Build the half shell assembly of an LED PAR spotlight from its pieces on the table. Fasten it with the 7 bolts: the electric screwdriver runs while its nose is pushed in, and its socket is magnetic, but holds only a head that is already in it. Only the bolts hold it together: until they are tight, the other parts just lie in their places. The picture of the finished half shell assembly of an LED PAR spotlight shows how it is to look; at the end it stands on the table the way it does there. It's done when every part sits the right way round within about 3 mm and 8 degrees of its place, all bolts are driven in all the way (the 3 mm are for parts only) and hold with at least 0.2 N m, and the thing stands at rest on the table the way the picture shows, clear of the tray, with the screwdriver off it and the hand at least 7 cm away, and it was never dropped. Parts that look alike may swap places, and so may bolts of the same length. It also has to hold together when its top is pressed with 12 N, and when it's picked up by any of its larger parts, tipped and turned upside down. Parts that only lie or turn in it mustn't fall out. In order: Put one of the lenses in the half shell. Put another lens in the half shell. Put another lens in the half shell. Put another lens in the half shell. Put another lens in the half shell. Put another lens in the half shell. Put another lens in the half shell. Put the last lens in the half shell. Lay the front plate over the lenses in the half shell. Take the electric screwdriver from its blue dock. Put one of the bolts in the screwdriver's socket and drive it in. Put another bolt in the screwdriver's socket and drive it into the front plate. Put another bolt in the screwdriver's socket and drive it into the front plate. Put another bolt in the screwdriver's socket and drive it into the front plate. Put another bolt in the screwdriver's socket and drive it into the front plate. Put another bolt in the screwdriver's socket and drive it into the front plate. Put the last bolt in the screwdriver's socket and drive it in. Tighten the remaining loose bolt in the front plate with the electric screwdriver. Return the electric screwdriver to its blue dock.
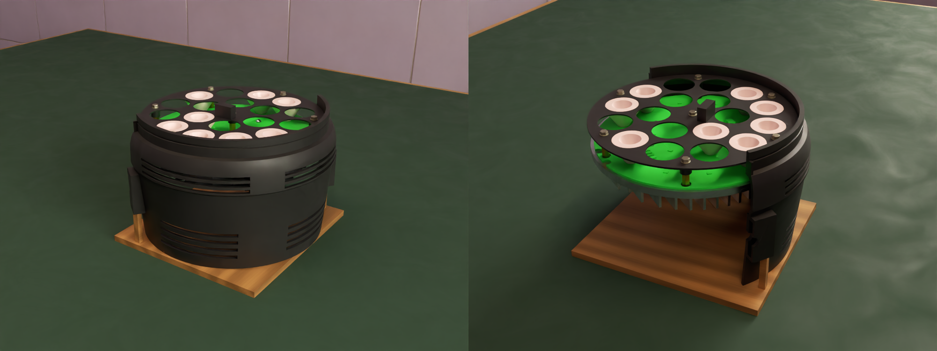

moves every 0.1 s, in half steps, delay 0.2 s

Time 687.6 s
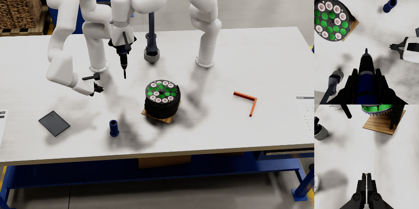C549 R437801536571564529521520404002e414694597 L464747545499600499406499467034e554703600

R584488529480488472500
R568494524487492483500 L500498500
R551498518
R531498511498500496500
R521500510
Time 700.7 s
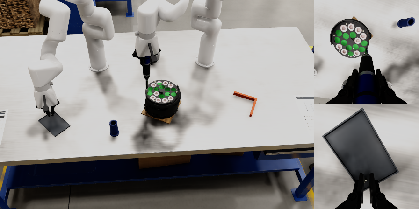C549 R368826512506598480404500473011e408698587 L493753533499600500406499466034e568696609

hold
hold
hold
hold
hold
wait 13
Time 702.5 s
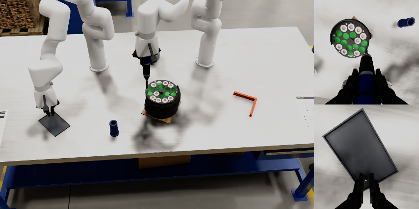C549 R368826512506598480404500472011e408698587 L493753533499600500406499466034e568696609

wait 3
L500500500
L500502498
L502506498
L502508500
L502508500
L500506500
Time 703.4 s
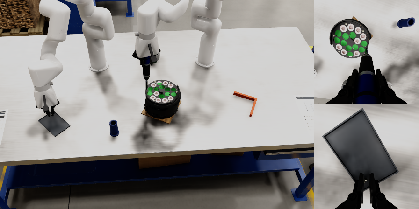C549 R368826512506598480404500473011e408698587 L493754532499600500406499466034e568696609

L500506500
L500508500
L500498500
hold
hold
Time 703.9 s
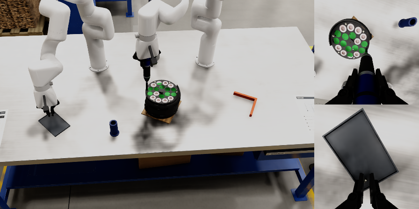C549 R368826512506598480404500473011e408698587 L493756532499600500406499466034e568696609

hold
hold
L500498500
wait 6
L500498498
L502500498
hold
L502500500
L502500502
hold
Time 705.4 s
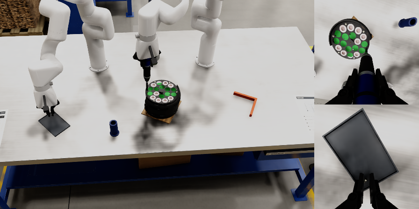C549 R368826512506598480404500472011e408698587 L493756532499600500406499466034e568696609

L500500504
L498500502
hold
L498498498
L498494498
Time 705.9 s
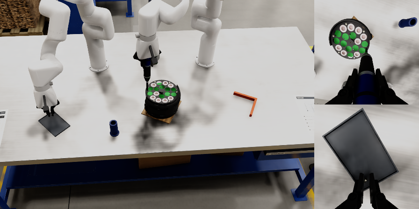C549 R368826512506598480404500473011e408698587 L493757533499600500406499466034e568696609

L498496498
L500498498
L500500498
L502500500
hold
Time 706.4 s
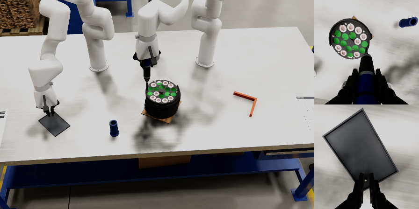C549 R368826512506598480404500473011e408698587 L493757532500600500406500466034e568696608

L500498500
L500498500
L500500500
hold
hold
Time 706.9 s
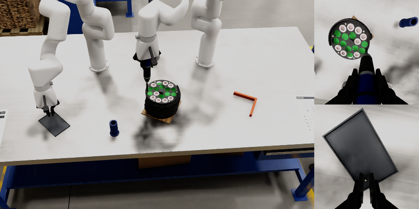C549 R368826512506598480404500472011e408698587 L493757532499600500406499466034e568696609

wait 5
L500502500
L500506502
L502510502
L502512504
L502512502
L502512502
L502512502
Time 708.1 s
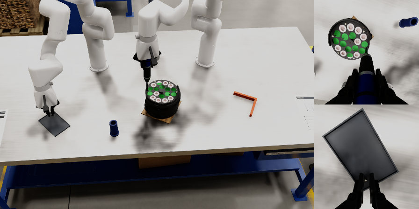C549 R368826512506598480404500473011e408698587 L493758533499600500406499466034e568696609

hold
L502514502
hold
hold
hold
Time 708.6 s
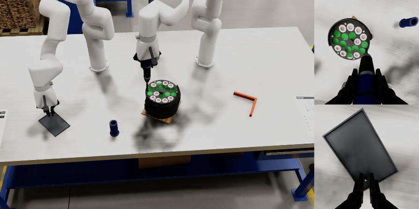C549 R368826512506598480404500472011e408698587 L493758533499600499406499466034e568695610

hold
hold
hold
R500502500 L502512502
R502506500 L502514502
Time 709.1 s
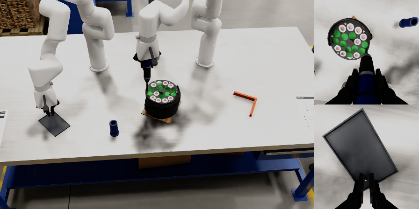C549 R368826512506598480404500473011e408698587 L493758533499600499406499466034e568695610

R502510500
R502514500
R502514500
R502512498 L502514502
hold
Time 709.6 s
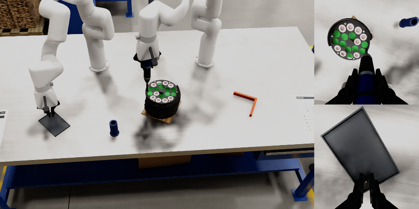C549 R368828513506598480404500473012e407699585 L493758533499600499406499466034e568695610

R500504500
hold
L502514502
hold
hold
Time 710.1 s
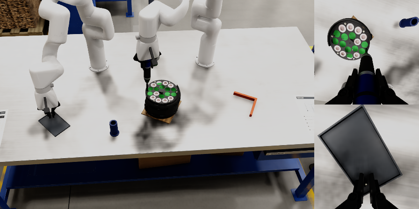C549 R368829512506598480404500473011e407699585 L493759533499600499406499466034e568695610

L502514502
hold
hold
R502502500500500500494 L502514502
R502502500500500500494
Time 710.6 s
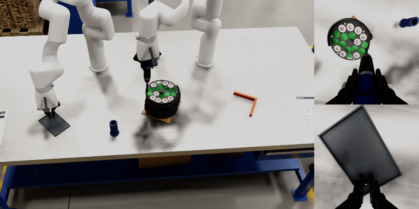C549 R368829512506598480404500473011e407699585 L493759533499600499406499466034e568695610

R502502500500500500494 L502514502
hold
L502514502
hold
hold
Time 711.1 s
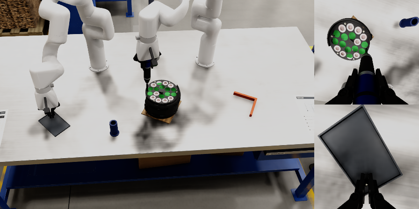C549 R368829512505598480404500473006e407699585 L493759533499600499406499466034e568695610

hold
hold
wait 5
R500498500
R500494500
R499490494
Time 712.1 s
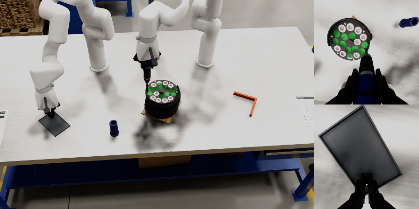C549 R368829512506598480404500473006e407699585 L493759533499600499406499466034e568695610

R499488486
R504494482
R505504486
R503508492
R500506496
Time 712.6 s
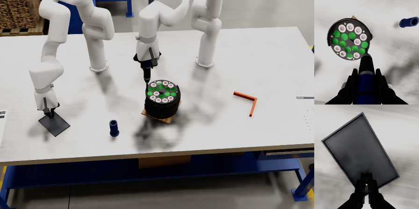C549 R369828510506598480404500473006e407699584 L493759533499600499406499466034e568695610

R498504500
R500504500500500500506
hold
hold
hold
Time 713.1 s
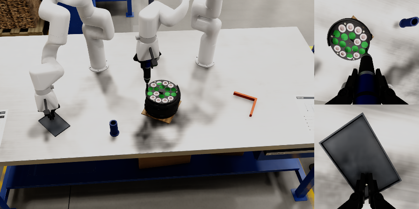C549 R369829509505598480404500473009e407700583 L493759533499600499406499466034e568695610

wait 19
L500510500
L500506500
L500500498
L500494498
L498486498
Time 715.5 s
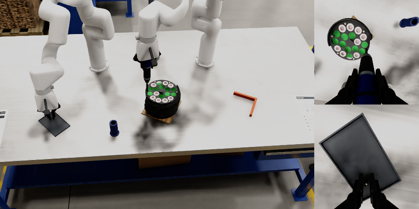C549 R369829509505598480404500473012e407700583 L493759533499600500406499466034e568696609

L498474500
L498462500
L498462502
L500476502
L500484500
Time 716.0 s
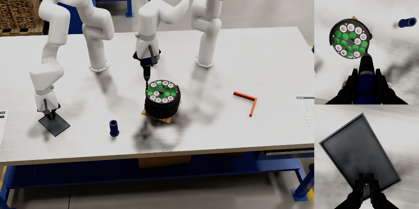C549 R369829509505598480404500473012e407700583 L493753532499600500406499466034e568696609

hold
hold
hold
hold
R500498500
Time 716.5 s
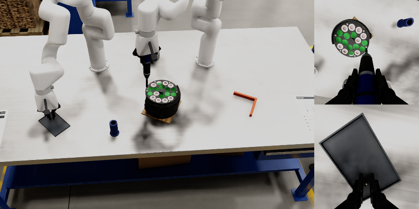C549 R369829509505598480404500473012e407700583 L493751533499600500406499466034e567696608

R500494502
R500490504504500500500
R499490506514500503500
R501490508524498506503
R501490514535498509500
R496492518543500512497
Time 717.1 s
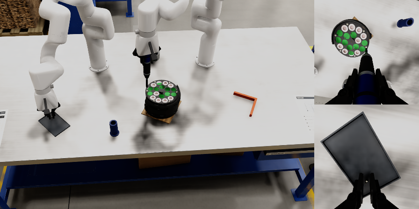C549 R369827510504599486404500473012e409699584 L493751533499600500406499466034e567696608

R495494518545500514500
R495498516539500511500
R497500512527500508500
R498500506518500505500
hold
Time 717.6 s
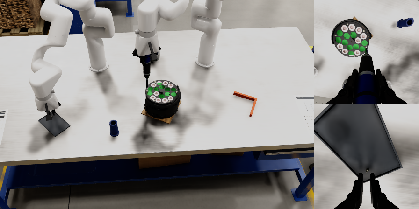C549 R368825514495598519404500472008e412702577 L493751533499600500406499466034e567696608

R500500500
hold
hold
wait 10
R500500500502506500500
R500506500502520500500
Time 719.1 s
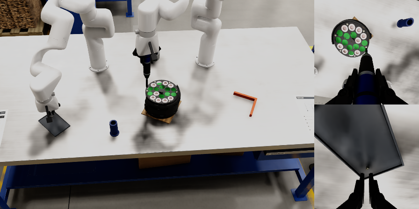C549 R368825515493597524404500472009e412703575 L493751533499600500406499466034e568696608

R502510500500528500500
R502514500500528500500
R500514498500520500500
R500512500
R500508500
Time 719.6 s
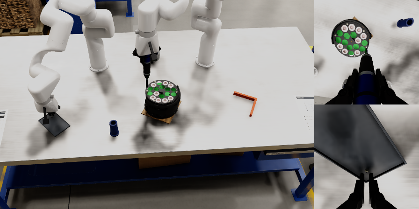C549 R368828515498597526400500492009e412705572 L493751533499600500406499466034e568696608

hold
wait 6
R502500502500500500495
hold
hold
R500496498
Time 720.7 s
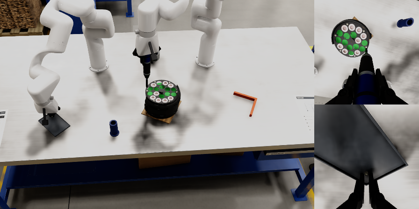C549 R368829515498597526400500493009e412705572 L493751533499600500406499466034e568696608

R500500500500500500494
hold
hold
hold
hold
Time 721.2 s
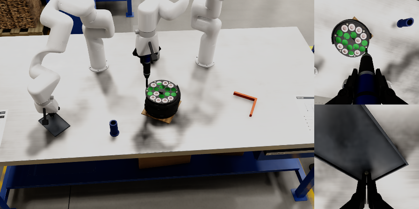C549 R368829515498597526400500493002e412705572 L493751533499600500406499466034e568696608

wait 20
R500498500 L498496502
R500492500 L490494505
R500480500500498498500 L475492512
R504468502 L458490519
R512462505501492492500 L442488525
R529456509501484484500 L423484530
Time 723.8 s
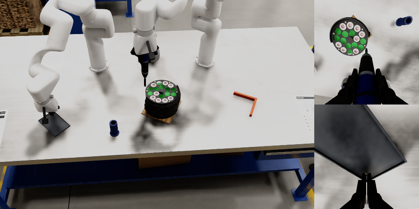C549 R368825515499597526400501492002e412704574 L488750535499600500406499466034e566697607

R547460514500474476500 L415484537500502500500
R567466518499464468500 L421486533
R578474527497456460500 L433492529
R588476529496452455500 L450498524
R592476530492450451500 L464500517
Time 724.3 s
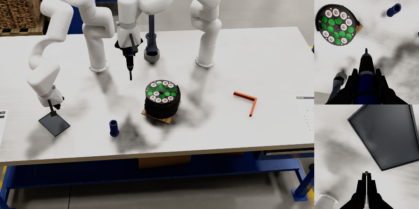C549 R382816519514595527409523466002e412699584 L469747543500600500406500467034e556702601

R594476528488450451500 L481502506
R594476530486450451500 L492504501
R592476528482454450500
R594476530480454450500
R592478530476456450500
